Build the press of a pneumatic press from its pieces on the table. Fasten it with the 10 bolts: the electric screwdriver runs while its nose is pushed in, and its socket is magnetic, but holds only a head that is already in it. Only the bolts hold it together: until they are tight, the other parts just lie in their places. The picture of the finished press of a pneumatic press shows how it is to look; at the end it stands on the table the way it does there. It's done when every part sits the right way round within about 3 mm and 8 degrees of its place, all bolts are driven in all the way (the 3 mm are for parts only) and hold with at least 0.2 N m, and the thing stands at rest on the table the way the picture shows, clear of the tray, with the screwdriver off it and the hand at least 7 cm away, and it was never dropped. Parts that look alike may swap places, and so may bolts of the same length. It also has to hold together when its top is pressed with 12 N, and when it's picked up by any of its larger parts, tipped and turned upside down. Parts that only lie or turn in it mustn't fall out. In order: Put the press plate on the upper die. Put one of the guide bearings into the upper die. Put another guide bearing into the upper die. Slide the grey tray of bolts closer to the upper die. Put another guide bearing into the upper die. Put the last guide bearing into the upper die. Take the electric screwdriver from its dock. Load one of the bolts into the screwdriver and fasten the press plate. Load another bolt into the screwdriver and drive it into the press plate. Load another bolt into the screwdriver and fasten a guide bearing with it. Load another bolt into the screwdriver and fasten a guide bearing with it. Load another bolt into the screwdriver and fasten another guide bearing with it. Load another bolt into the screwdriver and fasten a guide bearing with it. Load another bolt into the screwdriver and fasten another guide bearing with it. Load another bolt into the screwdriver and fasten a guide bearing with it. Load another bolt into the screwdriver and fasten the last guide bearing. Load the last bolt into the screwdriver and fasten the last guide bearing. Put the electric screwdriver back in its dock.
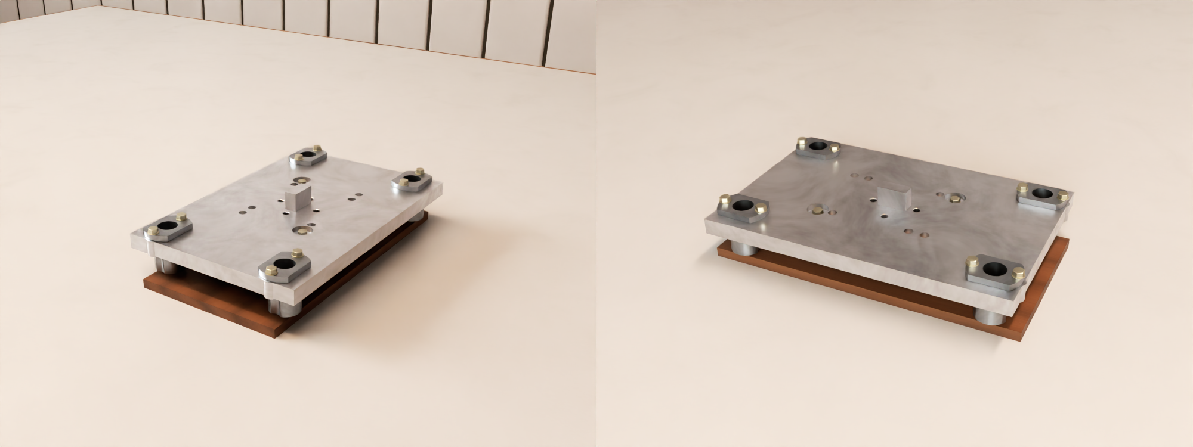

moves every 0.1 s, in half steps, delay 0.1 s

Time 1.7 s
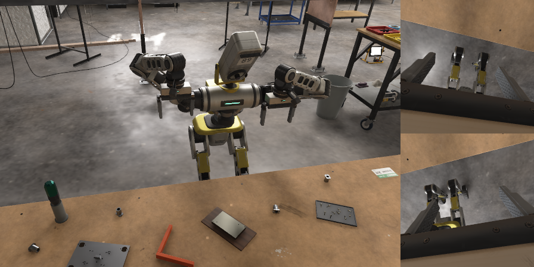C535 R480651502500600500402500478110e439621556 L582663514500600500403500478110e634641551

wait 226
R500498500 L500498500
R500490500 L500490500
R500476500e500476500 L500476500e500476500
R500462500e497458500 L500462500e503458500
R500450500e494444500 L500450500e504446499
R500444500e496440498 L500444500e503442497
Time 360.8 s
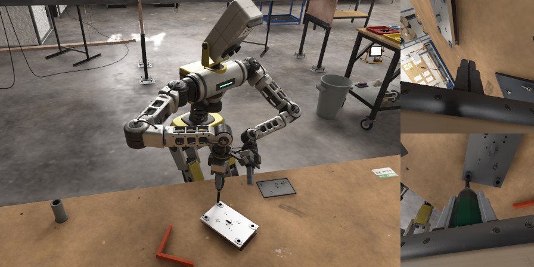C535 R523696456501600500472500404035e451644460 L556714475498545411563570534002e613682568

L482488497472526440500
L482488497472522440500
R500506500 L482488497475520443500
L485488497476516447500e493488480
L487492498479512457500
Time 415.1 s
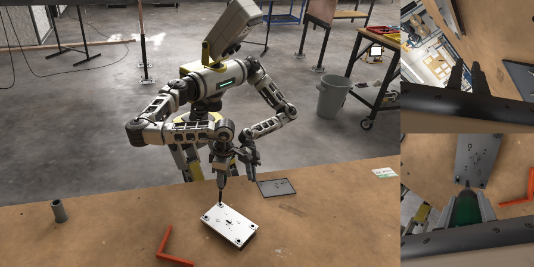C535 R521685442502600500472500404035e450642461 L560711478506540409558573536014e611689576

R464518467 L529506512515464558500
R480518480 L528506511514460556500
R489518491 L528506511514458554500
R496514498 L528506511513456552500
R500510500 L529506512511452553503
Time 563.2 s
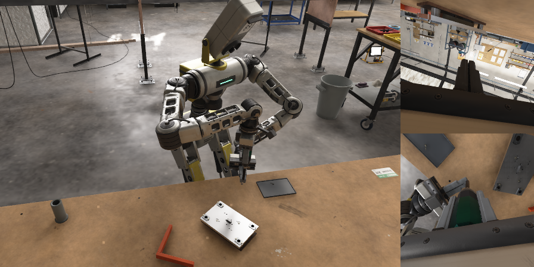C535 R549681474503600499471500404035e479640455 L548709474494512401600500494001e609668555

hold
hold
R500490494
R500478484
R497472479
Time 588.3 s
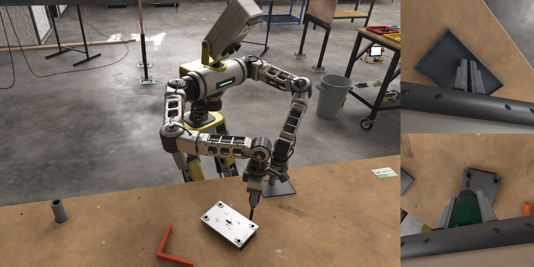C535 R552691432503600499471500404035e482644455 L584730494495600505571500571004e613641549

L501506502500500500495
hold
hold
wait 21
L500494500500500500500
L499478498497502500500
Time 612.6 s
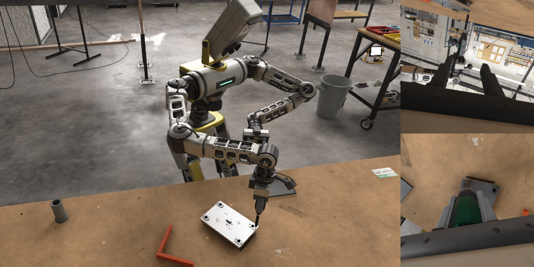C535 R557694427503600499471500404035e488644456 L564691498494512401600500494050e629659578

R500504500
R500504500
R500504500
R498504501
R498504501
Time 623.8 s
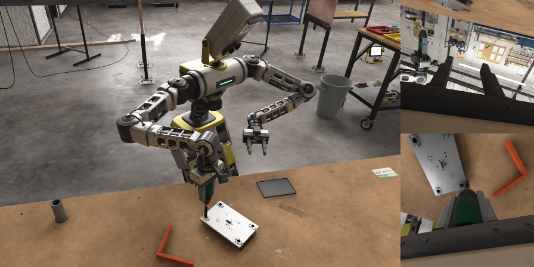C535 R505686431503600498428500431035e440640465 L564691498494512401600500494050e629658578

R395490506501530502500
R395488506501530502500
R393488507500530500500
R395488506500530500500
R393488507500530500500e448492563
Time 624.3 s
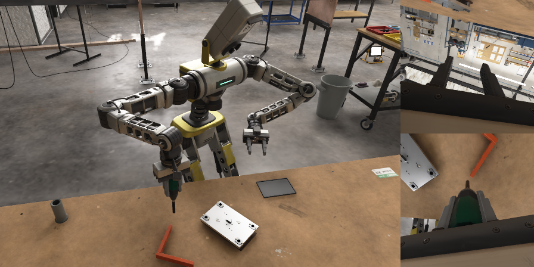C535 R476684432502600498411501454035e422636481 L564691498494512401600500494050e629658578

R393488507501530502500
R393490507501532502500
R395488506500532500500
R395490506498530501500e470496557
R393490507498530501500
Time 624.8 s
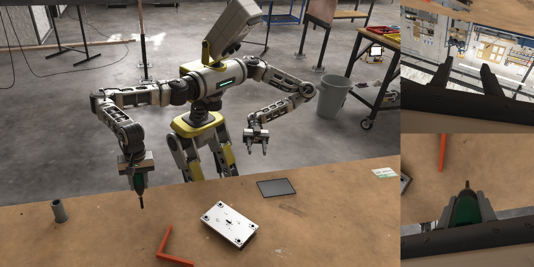C535 R448681434501600498402500481035e411634498 L564691498494512401600500494050e629659578

R394490509500530500500
R394488509501530502500
R393488507501530502500
R395488506498530501500
R396490507498532501500e493502522
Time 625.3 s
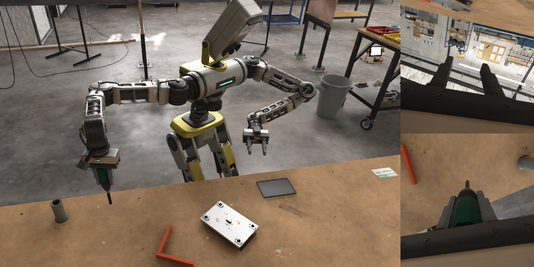C535 R419679436500600497400500509035e408632509 L564691498494512401600500494050e629659578

R396490507498532501500
R393490507500530500500
R393488507500530500500
R400488506498530501500
R407488506500528503500
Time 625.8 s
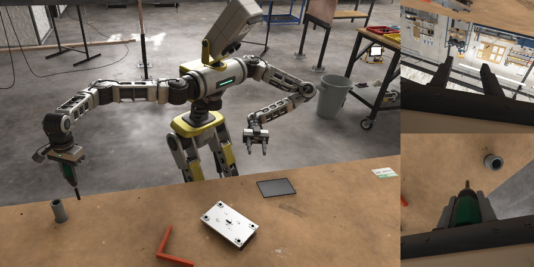C535 R391677438500600497407501537035e407631510 L564691498494512401600500494050e629658578

R422490504500522503500
R440492501498516501500
R459494501498512501500
R470496502501508502500
R477496501501506502500
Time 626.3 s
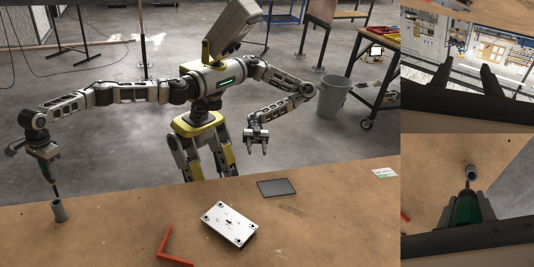C535 R376676439499600497413500550035e409631506 L564691498494512401600500494050e629658578

R484496500500504500500
hold
hold
hold
hold
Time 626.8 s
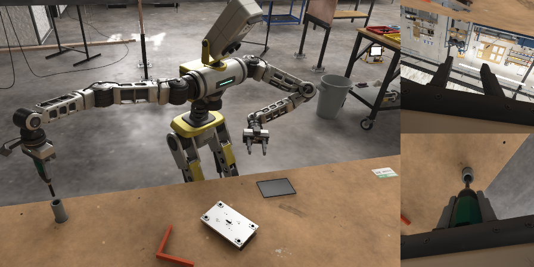C535 R373675439499600497415500552035e409630503 L564691498494512401600500494050e629658578

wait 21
R500504500
R500520500
R500538500
R500552500
R501558502
R501560502
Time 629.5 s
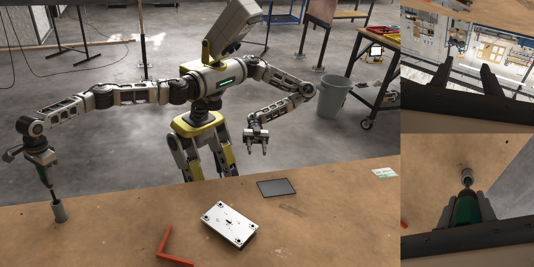C535 R373685439499600497415500552035e409634504 L564691498494512401600500494050e629658578

R500558500
R502554499
R502546499
R500534500
R498522501
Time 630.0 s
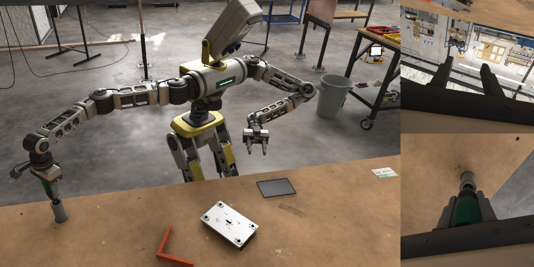C535 R373700439499600497415500552035e409639504 L564691498494512401600500494050e629658578

R500514503
R501510502
R500508500
R500506500
hold
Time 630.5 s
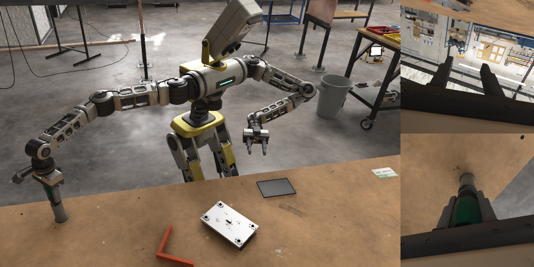C535 R373704439499600498415500552035e409640504 L564691498494512401600500494050e629658578

hold
hold
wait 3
R500500500500500500527
hold
hold
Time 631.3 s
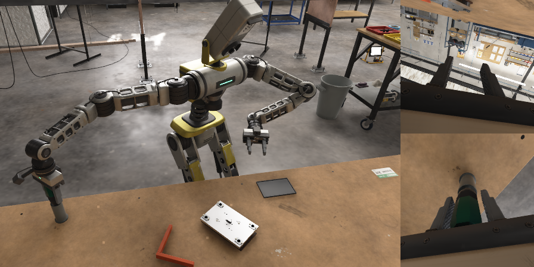C535 R373704439498600497415500552062e409640504 L564691498494512401600500494050e629658578

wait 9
R500498500
R500484500
R502464499
R502438499
R500422500
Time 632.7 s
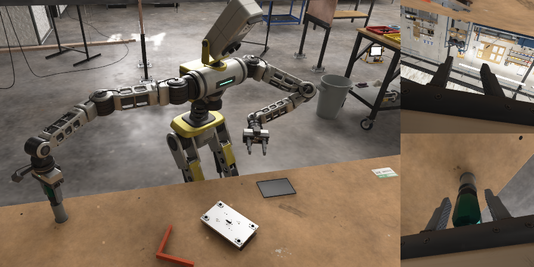C535 R373699439498600497415500552062e409638504 L564691498494512401600500494050e629658578

R498420501
R498428501
R501442502
R501454502
R498466501
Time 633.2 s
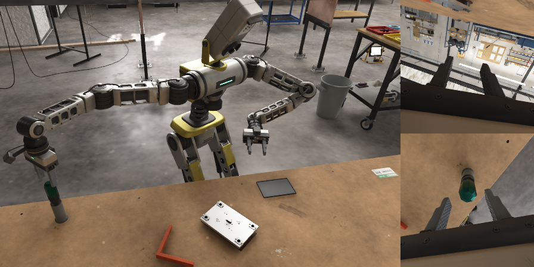C535 R373681439498600497415500552062e409633504 L564691498494512401600500494050e629659578

R499476498
R500484500
R500488500
hold
R500498500
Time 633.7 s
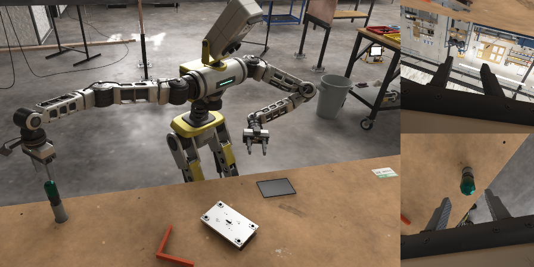C535 R373675440498600497415500552062e409630503 L564691498494512401600500494050e629658578

hold
hold
hold
hold
hold
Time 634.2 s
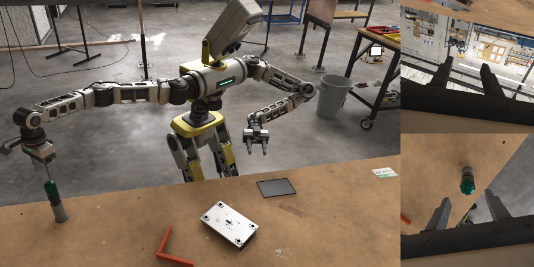C535 R373674440498600497415500552062e409630503 L564691498494512401600500494050e629658578

hold
hold
hold
hold
hold
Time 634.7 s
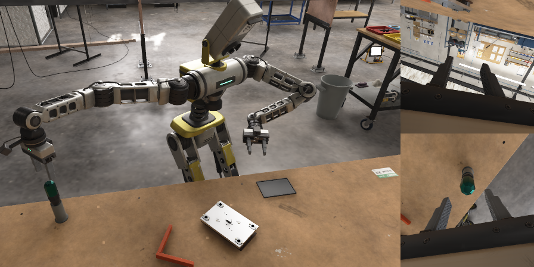C535 R373674440498600497415500552062e409630503 L564691498494512401600500494050e629658578

done
